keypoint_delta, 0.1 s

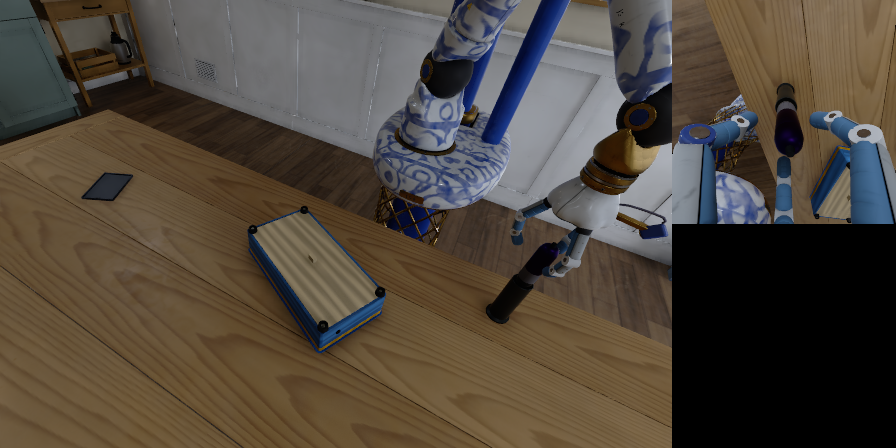R 403 382 377, -1 100 1, -95 0 -32, 67, tips 0 -42 147, 36 21 147, -36 21 147. Base. Camera 577, 6 68 73, 100 -9 0

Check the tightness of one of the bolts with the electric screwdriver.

R500533500505501501496501498t500500500i500500500m500500500
